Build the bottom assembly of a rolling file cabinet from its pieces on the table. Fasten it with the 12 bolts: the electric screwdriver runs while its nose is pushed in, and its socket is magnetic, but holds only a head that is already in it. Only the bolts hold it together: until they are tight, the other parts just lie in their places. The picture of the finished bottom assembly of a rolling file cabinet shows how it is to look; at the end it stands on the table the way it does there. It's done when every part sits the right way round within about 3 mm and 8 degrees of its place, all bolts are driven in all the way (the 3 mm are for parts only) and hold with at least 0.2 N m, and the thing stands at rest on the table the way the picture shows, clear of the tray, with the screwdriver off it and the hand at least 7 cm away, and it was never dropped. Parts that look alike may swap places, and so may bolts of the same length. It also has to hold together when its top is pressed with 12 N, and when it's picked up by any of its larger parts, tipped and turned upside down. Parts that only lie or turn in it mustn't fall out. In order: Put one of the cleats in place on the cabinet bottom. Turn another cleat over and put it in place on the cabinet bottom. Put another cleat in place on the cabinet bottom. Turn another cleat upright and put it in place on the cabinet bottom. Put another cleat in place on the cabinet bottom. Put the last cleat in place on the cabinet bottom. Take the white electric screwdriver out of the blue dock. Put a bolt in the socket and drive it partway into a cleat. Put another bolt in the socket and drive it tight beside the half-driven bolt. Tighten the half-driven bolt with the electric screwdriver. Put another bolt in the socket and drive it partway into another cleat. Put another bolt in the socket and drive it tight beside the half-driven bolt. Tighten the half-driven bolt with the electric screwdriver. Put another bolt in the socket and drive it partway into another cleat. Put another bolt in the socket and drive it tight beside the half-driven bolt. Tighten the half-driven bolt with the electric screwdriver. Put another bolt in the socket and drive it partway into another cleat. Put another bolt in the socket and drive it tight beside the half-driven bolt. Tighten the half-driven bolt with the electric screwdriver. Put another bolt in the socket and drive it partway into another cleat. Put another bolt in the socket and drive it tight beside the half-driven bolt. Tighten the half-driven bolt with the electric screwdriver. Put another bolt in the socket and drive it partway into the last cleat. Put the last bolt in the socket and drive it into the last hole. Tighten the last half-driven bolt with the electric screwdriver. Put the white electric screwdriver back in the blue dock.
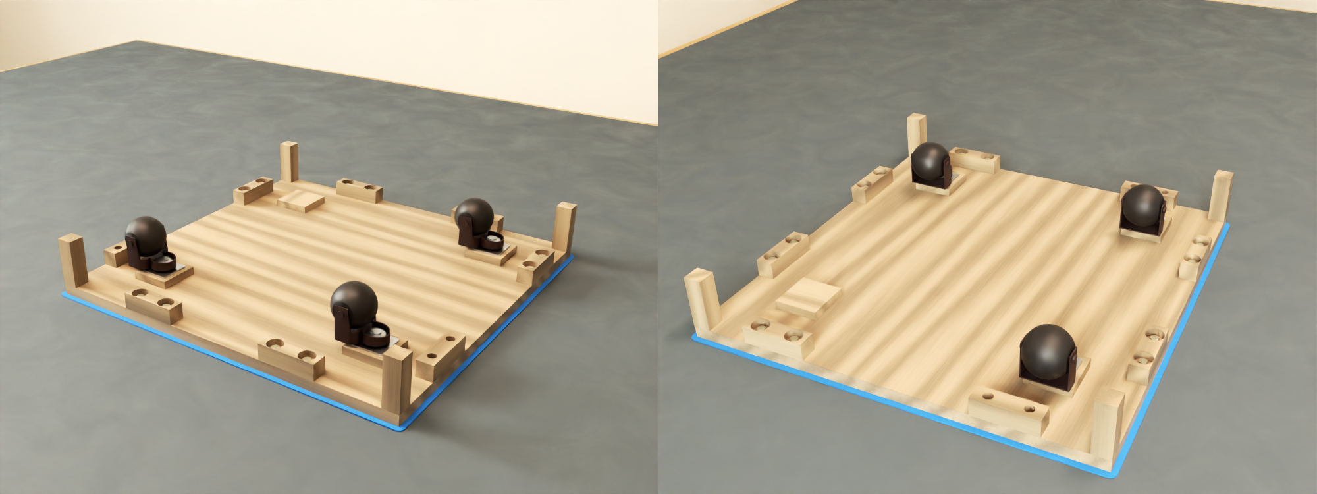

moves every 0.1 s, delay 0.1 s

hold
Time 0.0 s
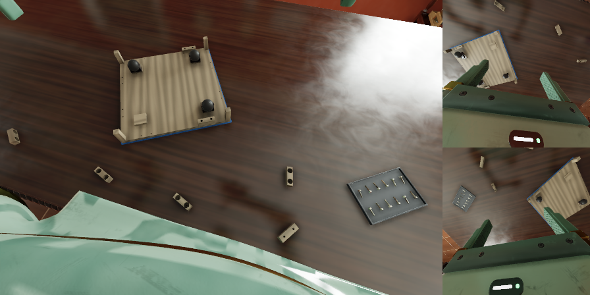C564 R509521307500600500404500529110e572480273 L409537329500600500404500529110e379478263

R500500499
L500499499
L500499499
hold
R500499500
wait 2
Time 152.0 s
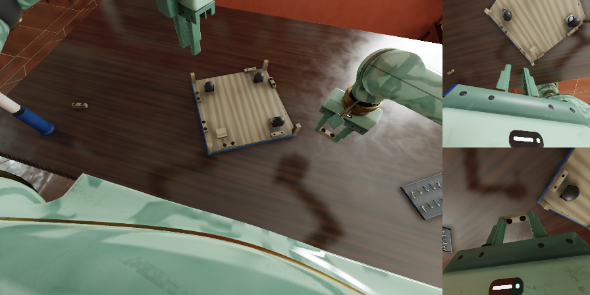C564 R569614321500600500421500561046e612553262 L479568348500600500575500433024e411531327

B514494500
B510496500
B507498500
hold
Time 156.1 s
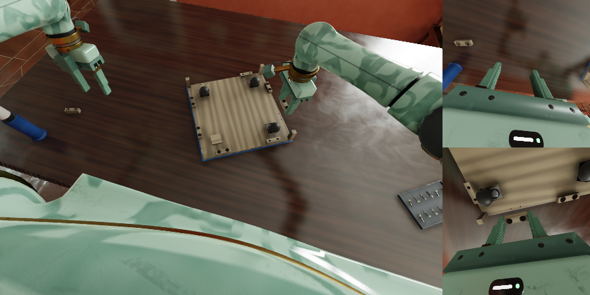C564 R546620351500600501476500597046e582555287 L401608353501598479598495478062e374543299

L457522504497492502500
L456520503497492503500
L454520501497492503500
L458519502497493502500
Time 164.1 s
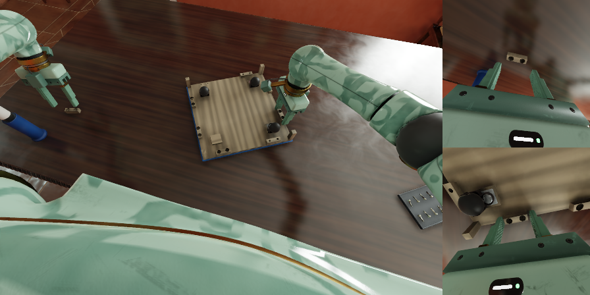C564 R547633351499600500475500597054e578561286 L364626356501595469600500501062e383552306

R499482500
R499483500
R500489500
R501495500
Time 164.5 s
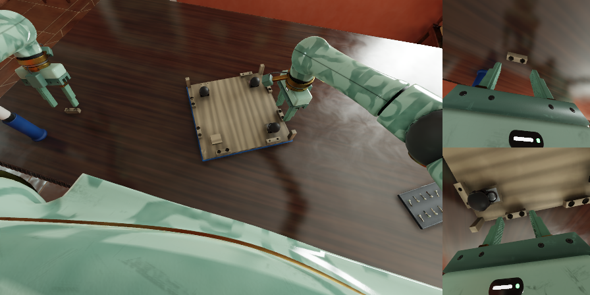C564 R546627351499600500475499597054e580559287 L364626356501595469600500501062e383552306

hold
hold
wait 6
L500502500
L499509500
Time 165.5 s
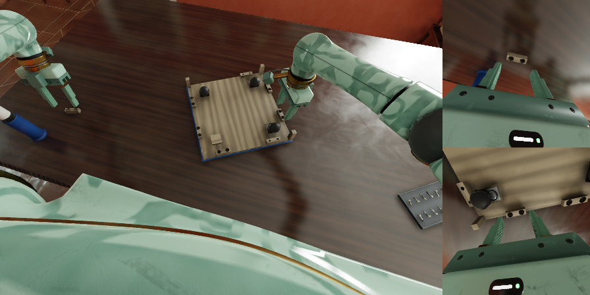C564 R547626351499600500475499597054e580558287 L364627356501595469600500501062e383552306

L499514500
L499515500
L499514500
L500512500
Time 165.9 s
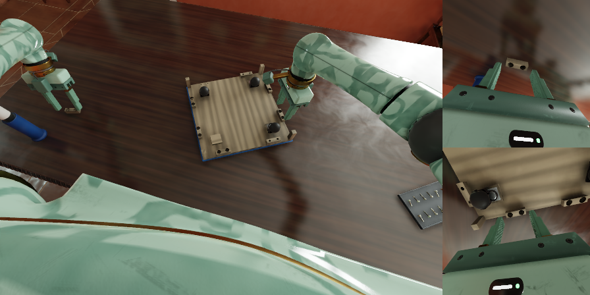C564 R547626351499600500475500597054e580558287 L364632356501595469600499501062e387555308

L501509500
hold
hold
L499499500500500500460
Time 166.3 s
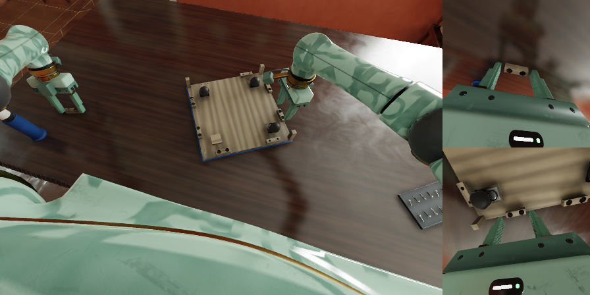C564 R547626351499600500475500597054e580558287 L364636356501595469600500501062e390558310

L499500500500500500460
L501500500500500500460
L501500500500500500490
L500500500500500500490
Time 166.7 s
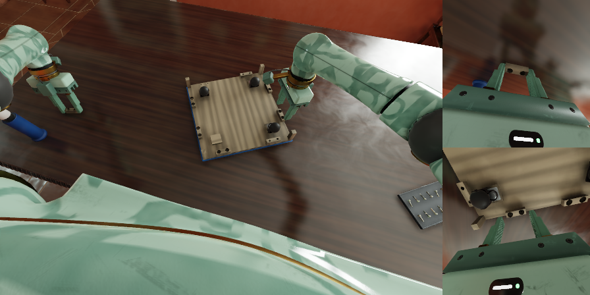C564 R547626351499600500475499597054e580558287 L364636356501595469600500501046e391558311

L500500500500500500490
hold
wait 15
R500499499 L500499500
R502498497 L501492500
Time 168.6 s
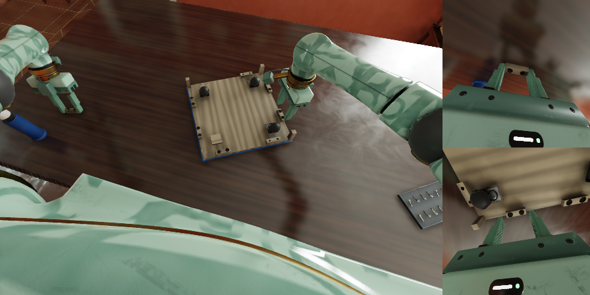C564 R547626351499600500475499597054e580558287 L364636356501595469600500501046e392558311

R506497493 L502482499500499501500
R510495487 L506469500501496502500
R513493482 L511462501502491503500e474476484
R517492478 L524464505503481505500
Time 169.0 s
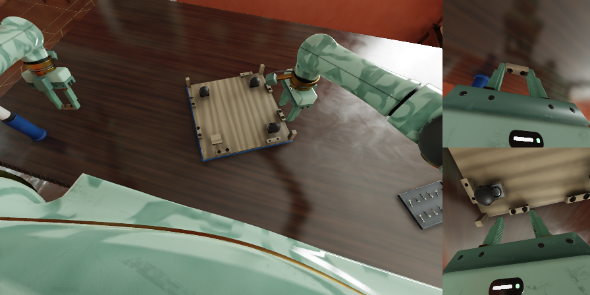C564 R549625348499600500475499597054e585558285 L365629356499595470600502503046e384554306

R519491475 L536472509505472507500
R520490473 L543484510506467509500
R519488473 L544494509506465508500
R519488473 L544499511507464507500
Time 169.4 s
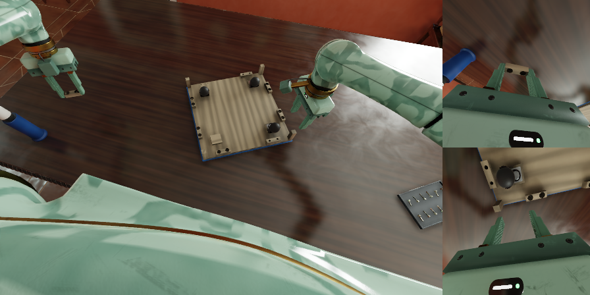C564 R556621338499600501475499597054e598556278 L378617360499597477592511539046e378546302

R520489473 L544499513507463507500
R520490474 L546498513507463507500
R519491476 L546497513508464506500
R515492481 L546499513508464504500
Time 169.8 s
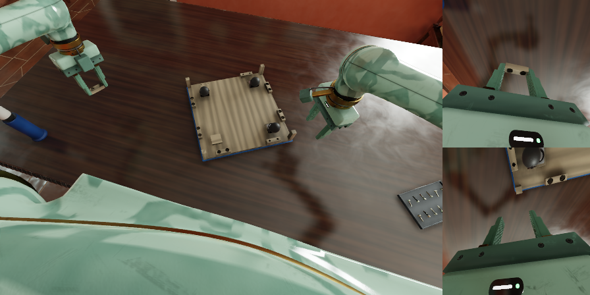C564 R565617327499600501475499597054e609553268 L397617365498599486557513581046e379547304

R511495486500500499500 L544501512508463503500
R507497491 L543502512508463503500
R505498495 L542501512508463502500e515501515
L543500512508463501500
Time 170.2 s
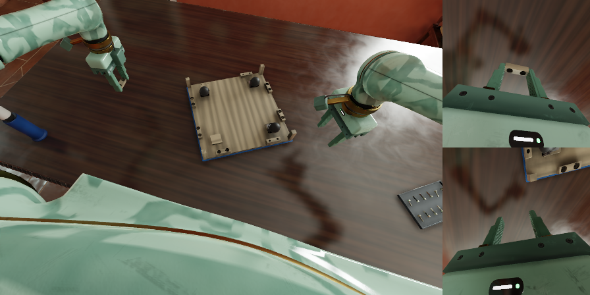C564 R570614320500600501475499597054e614551263 L416617370497600496507504600046e385548309

L544499512508463500500
L544499512508463499500
R500500499 L543499511508464498500
L543499511509464497500
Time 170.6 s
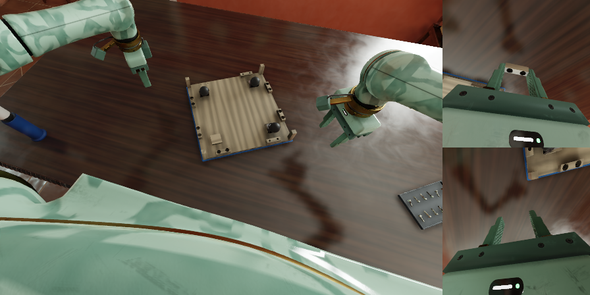C564 R570614320500600501475499597054e615551262 L434616375496600505454493589046e393549316

L544498513509463496500
L543499514509463495500
L542500514509464495500
L542499513509464494500
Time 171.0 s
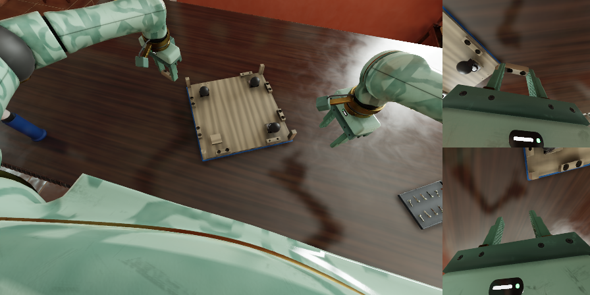C564 R570614320500600501475499597054e615551262 L453616381495599515415488551046e405551322

L543498512509464493500
L541501510510466492500
L537504509509469492500
L527508507507477494500
